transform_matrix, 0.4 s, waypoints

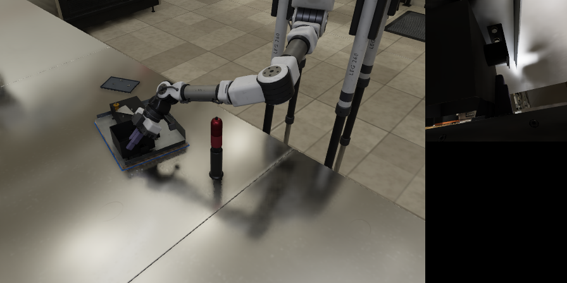R 802 -345 64, 65 -30 -70, 42 91 -1, 1. Base. Camera 1404 410 856, -63 -44 -64, -57 82 0
matrix: -0.640 0.416 0.646 0.802 0.287 0.909 -0.301 -0.345 -0.712 -0.007 -0.702 0.064; gripper: 0.001
base: 0.000 0.000 0.000

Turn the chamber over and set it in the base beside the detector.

matrix: -0.641 0.416 0.645 0.803 0.286 0.909 -0.302 -0.346 -0.712 -0.010 -0.702 0.063; gripper: 0.009
